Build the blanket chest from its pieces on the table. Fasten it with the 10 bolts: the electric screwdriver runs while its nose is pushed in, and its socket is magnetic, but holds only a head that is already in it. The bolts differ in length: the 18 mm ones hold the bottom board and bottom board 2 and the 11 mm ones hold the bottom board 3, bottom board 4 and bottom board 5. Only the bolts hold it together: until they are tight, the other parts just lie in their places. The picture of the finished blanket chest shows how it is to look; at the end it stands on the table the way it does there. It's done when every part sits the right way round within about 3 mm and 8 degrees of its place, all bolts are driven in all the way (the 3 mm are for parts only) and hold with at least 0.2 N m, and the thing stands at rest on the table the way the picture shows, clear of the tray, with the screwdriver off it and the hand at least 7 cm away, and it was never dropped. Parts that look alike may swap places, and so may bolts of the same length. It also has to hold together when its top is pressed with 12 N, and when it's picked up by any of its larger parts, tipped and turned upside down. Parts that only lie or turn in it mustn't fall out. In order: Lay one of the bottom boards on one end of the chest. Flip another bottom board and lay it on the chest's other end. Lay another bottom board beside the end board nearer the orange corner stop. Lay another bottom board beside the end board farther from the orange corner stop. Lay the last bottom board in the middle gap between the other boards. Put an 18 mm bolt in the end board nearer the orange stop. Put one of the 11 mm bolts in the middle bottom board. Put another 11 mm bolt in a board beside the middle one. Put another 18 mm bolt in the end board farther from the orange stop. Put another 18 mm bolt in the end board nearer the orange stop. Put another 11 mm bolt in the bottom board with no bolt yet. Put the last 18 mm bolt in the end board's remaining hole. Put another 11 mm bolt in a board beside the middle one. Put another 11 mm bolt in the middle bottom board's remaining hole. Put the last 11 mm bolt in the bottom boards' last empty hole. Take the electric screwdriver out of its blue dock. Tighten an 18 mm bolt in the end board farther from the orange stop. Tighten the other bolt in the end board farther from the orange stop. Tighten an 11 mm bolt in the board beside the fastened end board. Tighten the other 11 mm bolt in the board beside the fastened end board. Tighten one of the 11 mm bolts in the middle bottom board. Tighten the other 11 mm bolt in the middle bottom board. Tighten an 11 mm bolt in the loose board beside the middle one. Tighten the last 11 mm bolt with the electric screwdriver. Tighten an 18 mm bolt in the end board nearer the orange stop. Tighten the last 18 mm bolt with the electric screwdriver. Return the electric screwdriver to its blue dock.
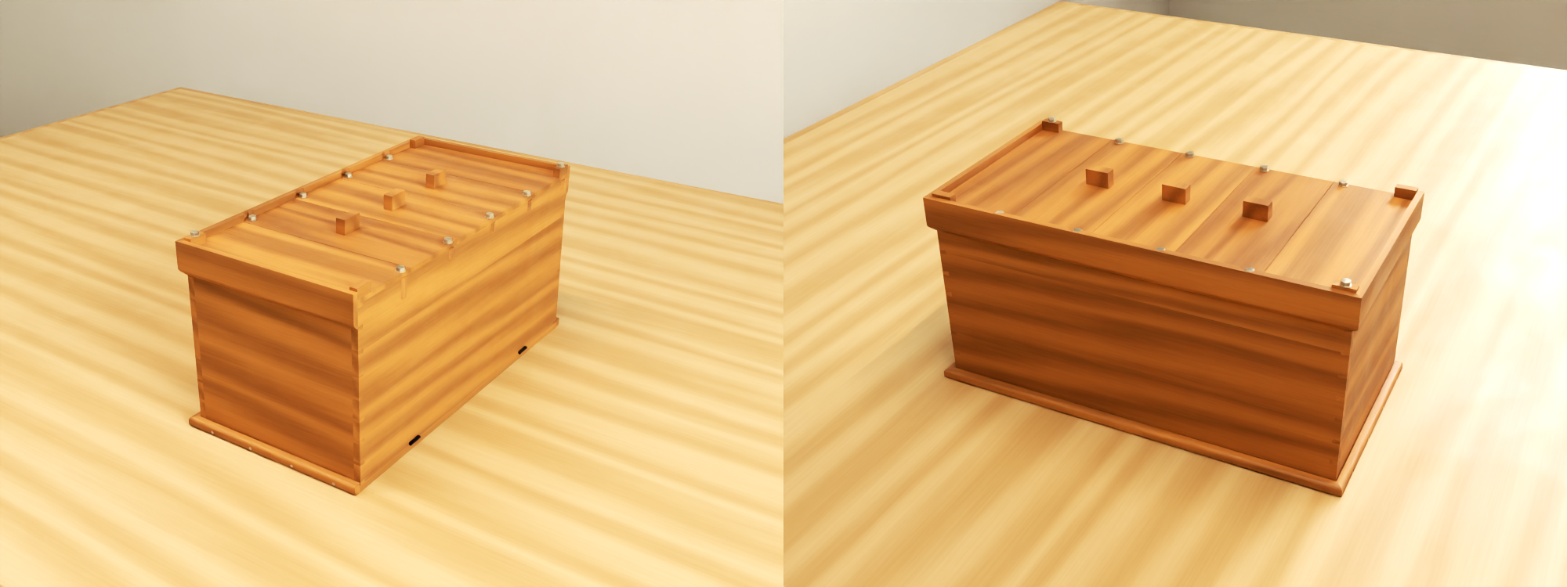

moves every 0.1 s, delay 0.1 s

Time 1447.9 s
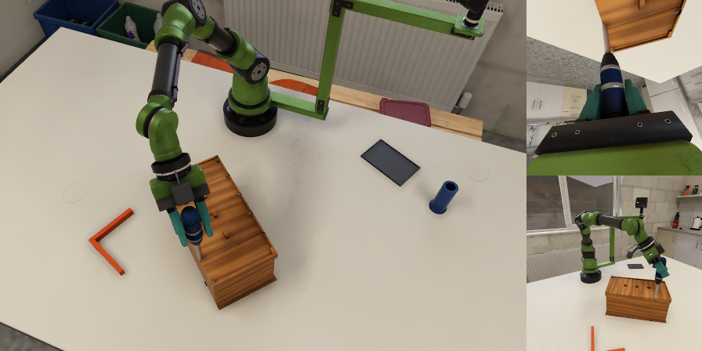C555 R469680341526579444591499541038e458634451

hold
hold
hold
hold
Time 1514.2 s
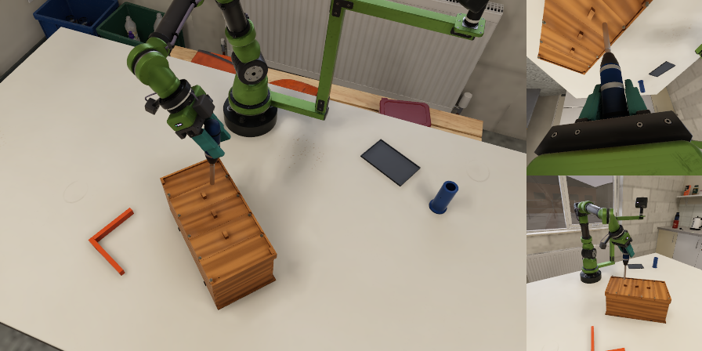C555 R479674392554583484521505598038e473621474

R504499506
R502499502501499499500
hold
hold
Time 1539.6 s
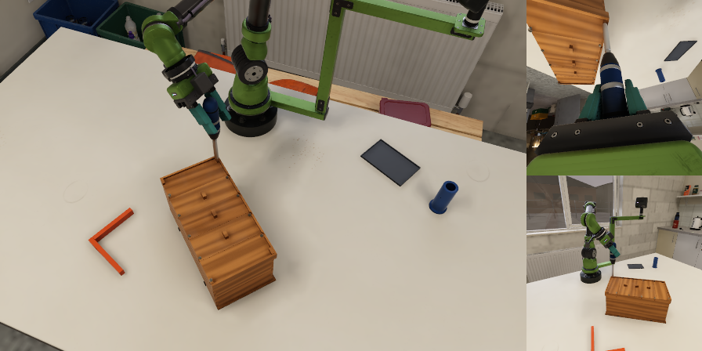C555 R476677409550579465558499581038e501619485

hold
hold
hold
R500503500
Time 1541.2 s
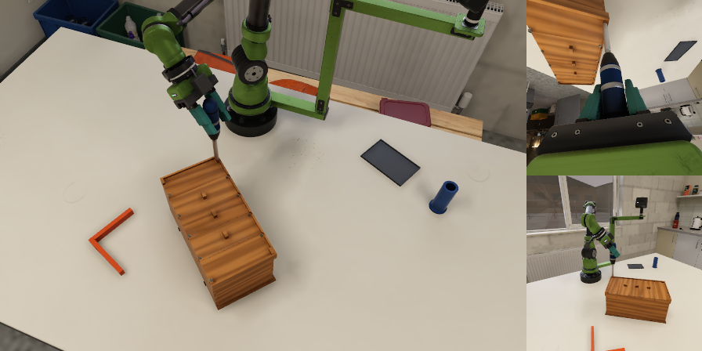C555 R476677409551579465558499581038e501619485

hold
R500503500
hold
hold
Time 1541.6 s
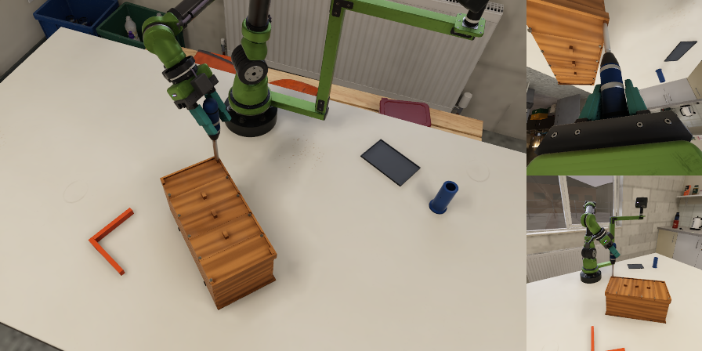C555 R476678409551579465558499581038e501619485

hold
R500503500
hold
hold
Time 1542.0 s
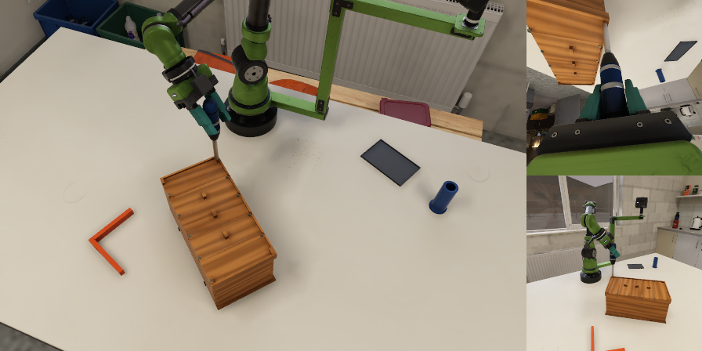C555 R476678409551579465558499581038e501619484

R501503500
hold
R500503500
hold
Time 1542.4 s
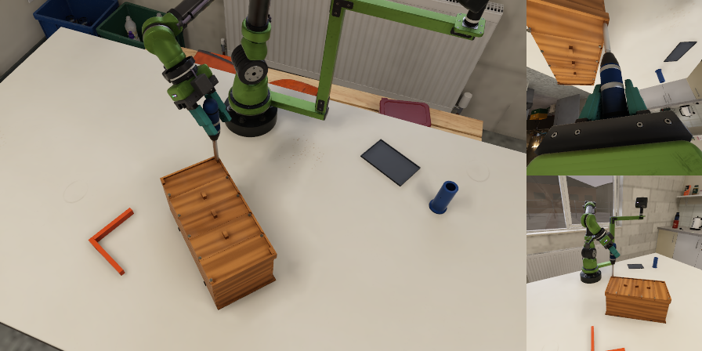C555 R476678409551579465558499581038e501619484

hold
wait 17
R500501500
R500499500
R498499497503500499500
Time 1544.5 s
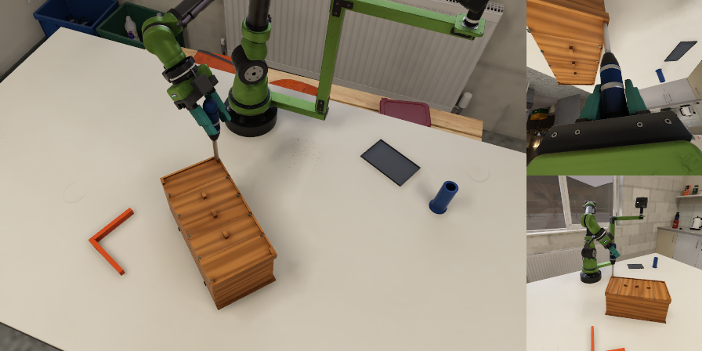C555 R476678409551579465558499581038e501619484

R496501493506500497500
R493502489510500494500
R491503486512500492500
R490504485513501492500
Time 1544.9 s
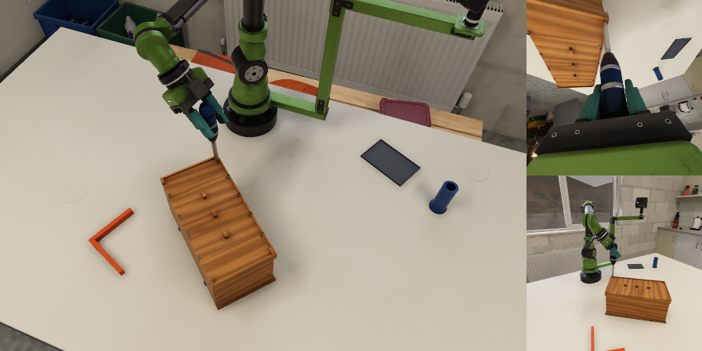C555 R474677407555579472558489581038e492618481

R491505485513501492500
R492506487511501492500
R493505490509501494500
R496502493505500496500
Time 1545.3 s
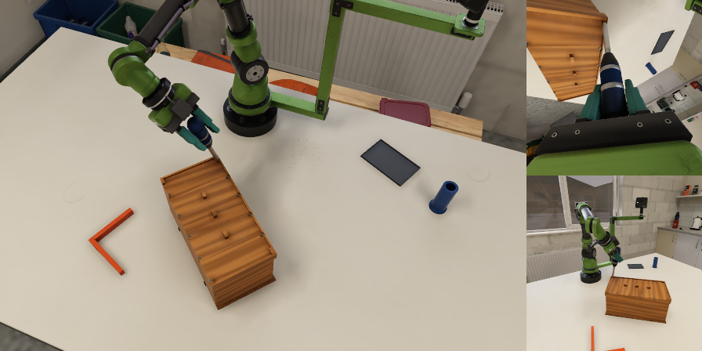C555 R470679400564576487555467576038e474621473

R499498497502500498500
R501492501499500501500
R502488502497500502500
R498491500497500502500
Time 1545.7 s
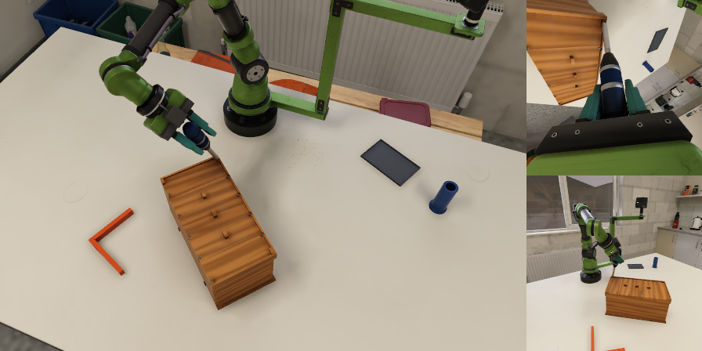C555 R470678399566575490554462575038e470622471

R493493496496500502500
R486493492494500503500
R480493488491500505500
R473493483488501507500
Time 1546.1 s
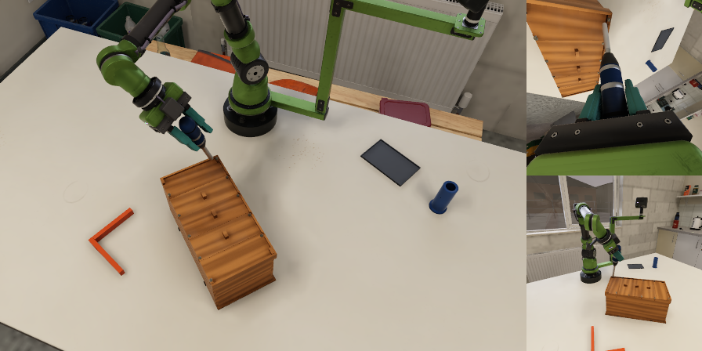C555 R467675397563576485556469577038e471622472

R470493481486501508500
R472495482487500508500
R477497485490500507500
R484498490494500505500
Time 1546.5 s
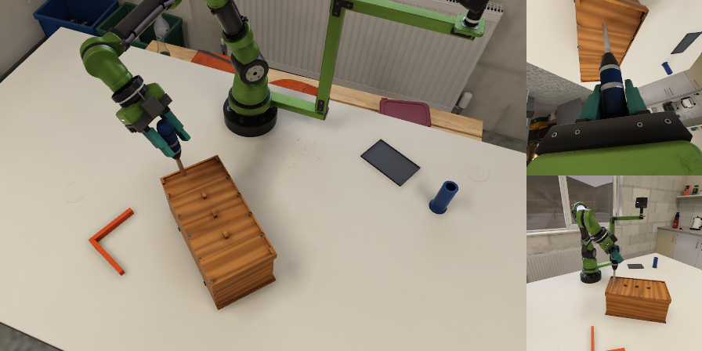C555 R455672389554578470558491581038e467623471

R491499494496500503500
R496500498
R499500500
hold
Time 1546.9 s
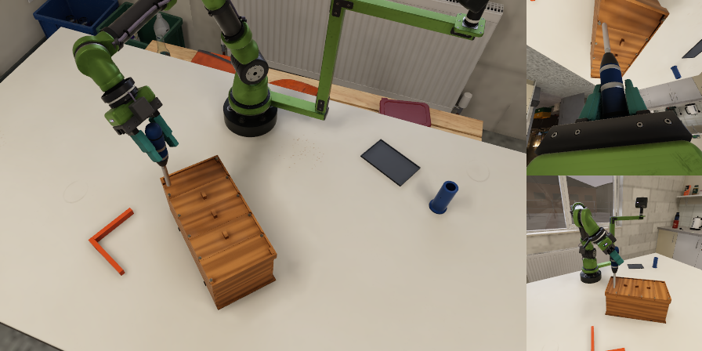C555 R450672386550579465558499581038e466624470

hold
hold
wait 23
R499501499
R499502498
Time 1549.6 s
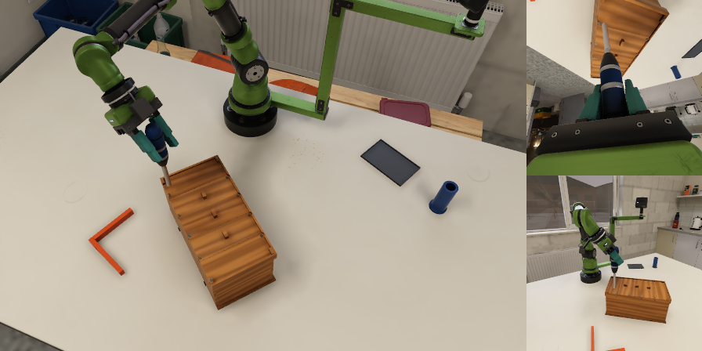C555 R450672386550579465558499581038e466624470

R500503497
R500504496
R499504497
R499503497
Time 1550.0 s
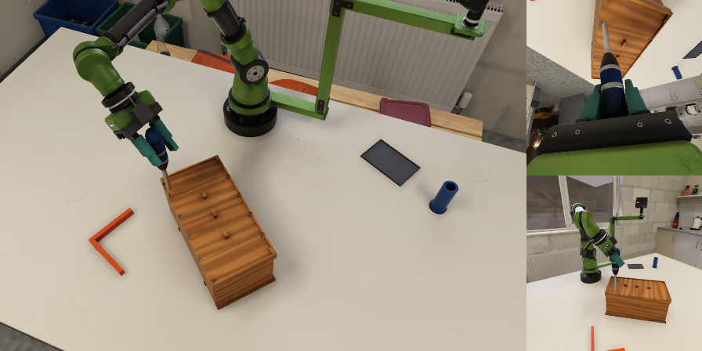C555 R450674385551579465558499581038e465624469

R499503497
R499504496
R499504496
R500503497
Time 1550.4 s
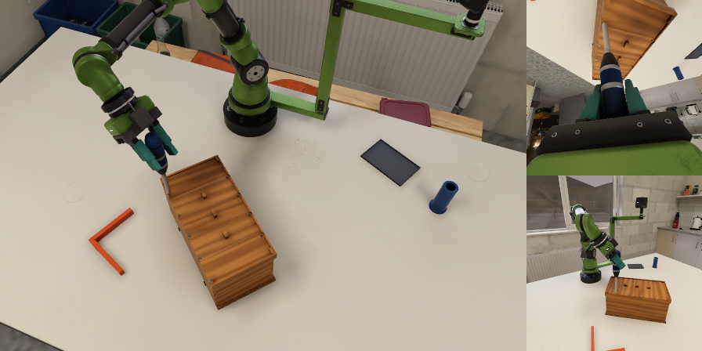C555 R450676383551579465558499581038e463625468

R500501499
R500501500
hold
hold
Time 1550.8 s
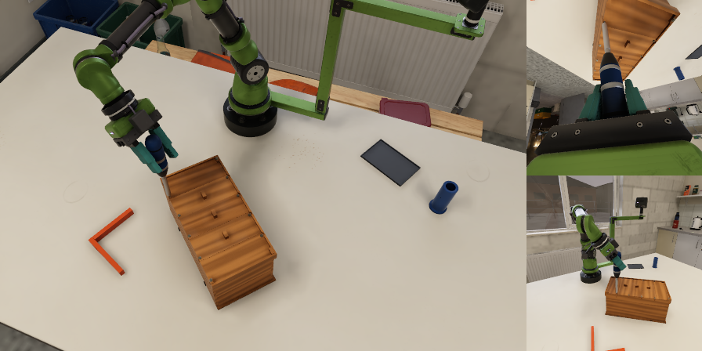C555 R450677383551579465558499581038e463625468

R499501501
R500502501
R500503500
R500504500
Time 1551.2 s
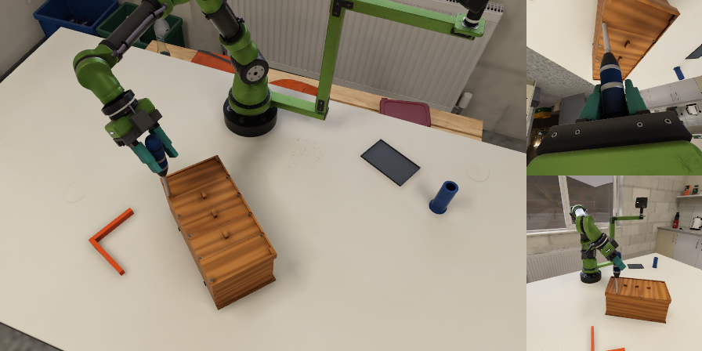C555 R450677383551578464558499581038e463625468

R500505500
R500505500
R500505500
hold
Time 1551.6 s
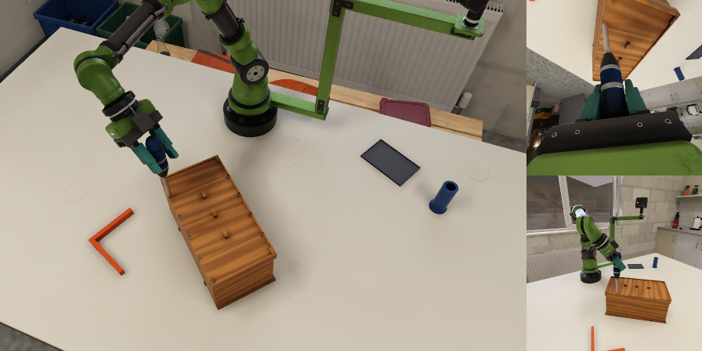C555 R450678383551579465558499581038e463625468

hold
hold
hold
R500504500
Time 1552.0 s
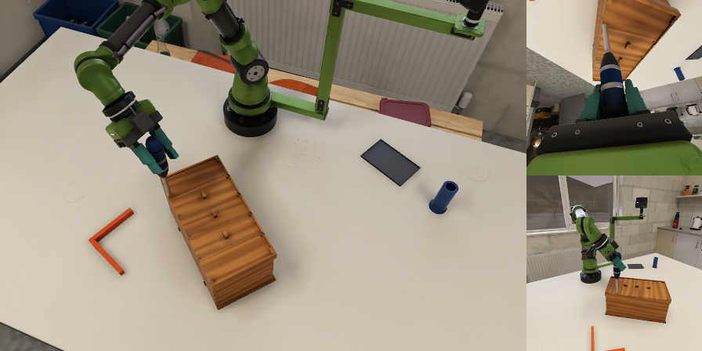C555 R450678383551579464558499581038e463625468

hold
R499504500
hold
hold
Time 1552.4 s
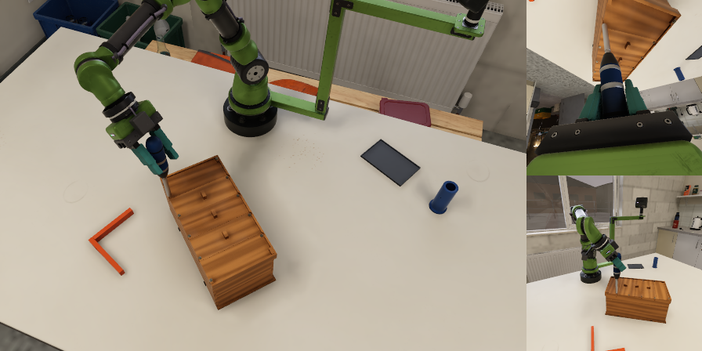C555 R450678383551579465558499581038e463625468

hold
hold
hold
hold
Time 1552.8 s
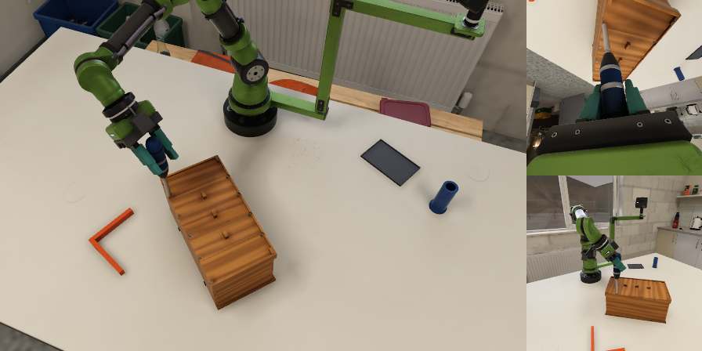C555 R450678383551578465558499581038e463625468

R500504500
hold
hold
hold
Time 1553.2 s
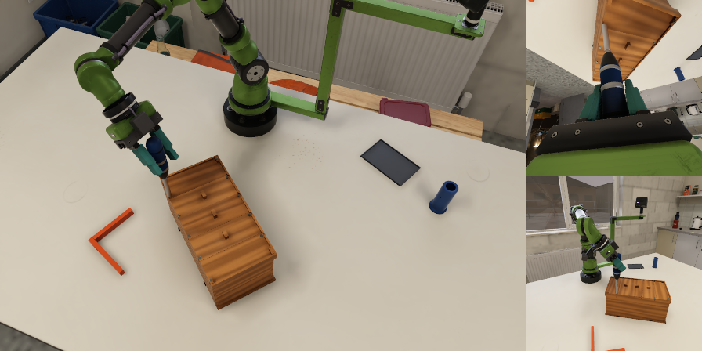C555 R450679383551579465558499581038e463625468

hold
hold
hold
R500504500
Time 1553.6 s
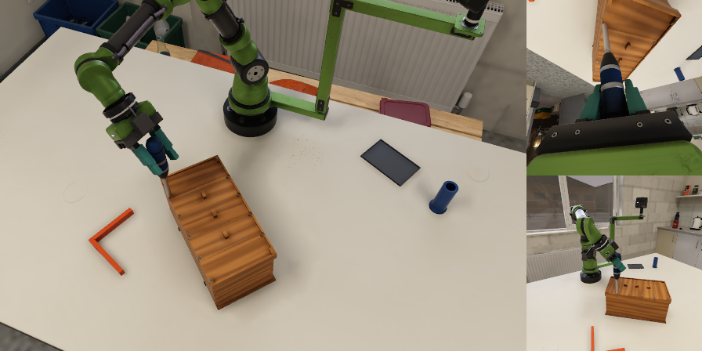C555 R450679383551579465558499581038e463625468

hold
hold
hold
hold
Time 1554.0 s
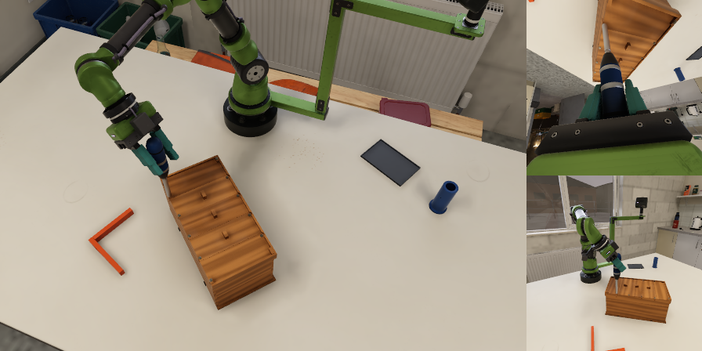C555 R450679383551579465558499581038e463625468

hold
hold
R500504501
hold
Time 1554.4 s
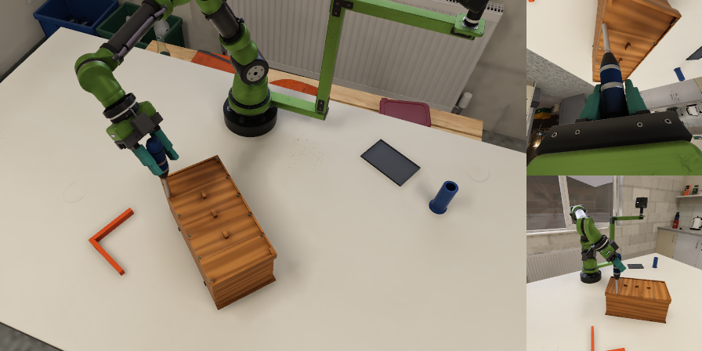C555 R450679383551579465558499581038e463625468

hold
hold
hold
R499503500
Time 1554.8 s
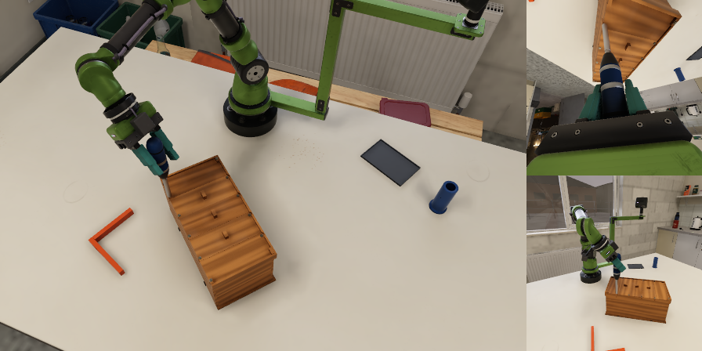C555 R450679383551579464558499581038e463625468

hold
R500504500
hold
hold
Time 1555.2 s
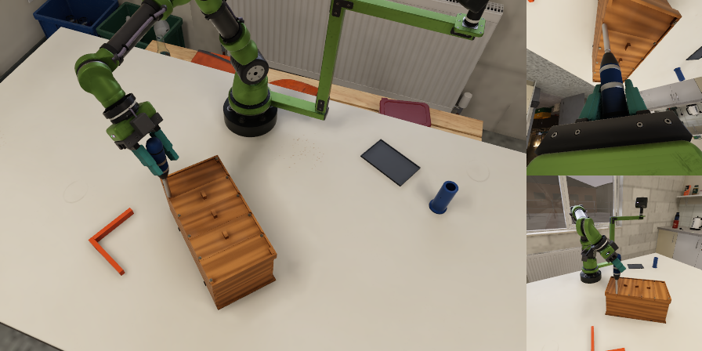C555 R450679383551579464558499581038e463625468

hold
hold
hold
hold
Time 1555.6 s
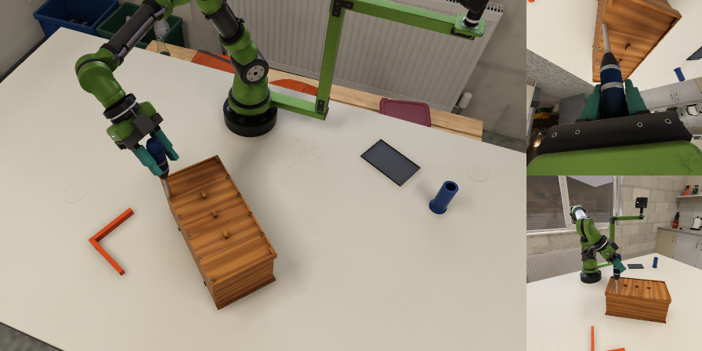C555 R450679383551579464558499581038e463625468

hold
R500504500
hold
hold
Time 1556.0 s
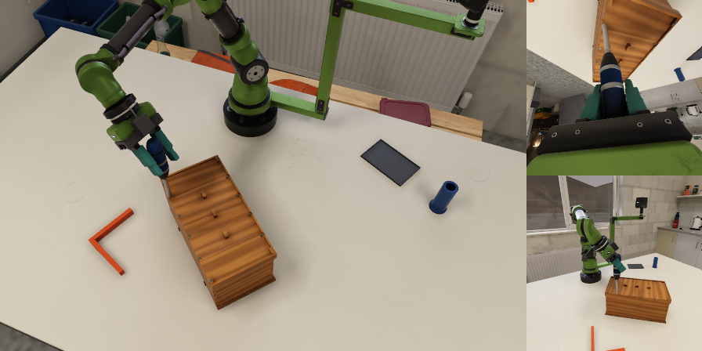C555 R450679383551579464558499581038e463625468

hold
hold
hold
R499504500
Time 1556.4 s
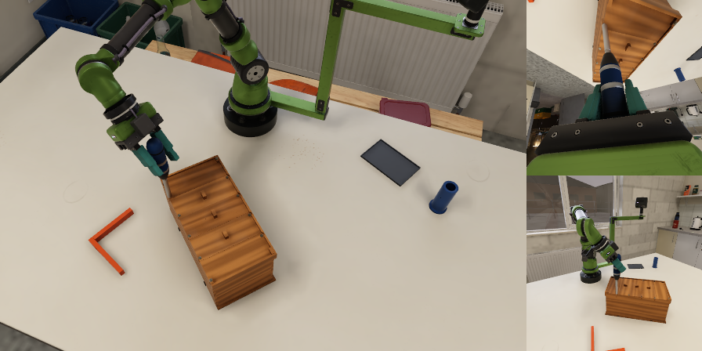C555 R450680383551579465558499581038e463625468

hold
hold
hold
hold
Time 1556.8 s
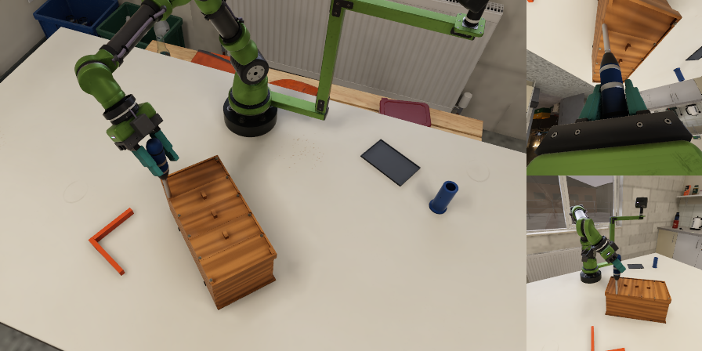C555 R450680383551579465558499581038e462625468

R500504500
hold
hold
hold
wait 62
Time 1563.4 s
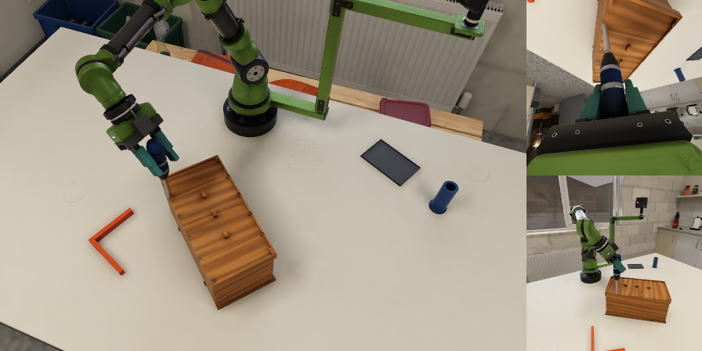C555 R450680383551579465558499581038e463625468

hold
hold
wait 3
R500502500
R500500501
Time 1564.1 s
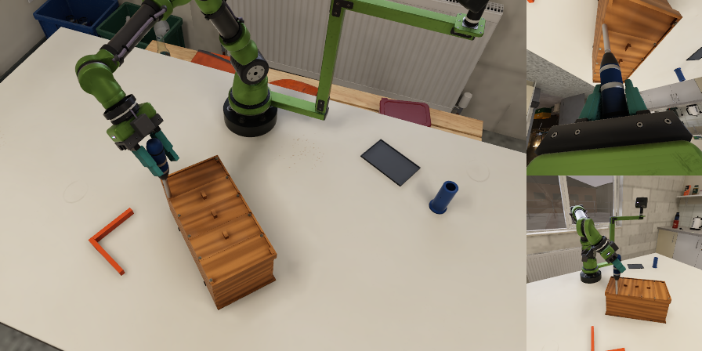C555 R450680383551579465558499581038e463625468

R501500501500500502500
R504501500500501505500
R509503500501501509500
R514504500501500513500
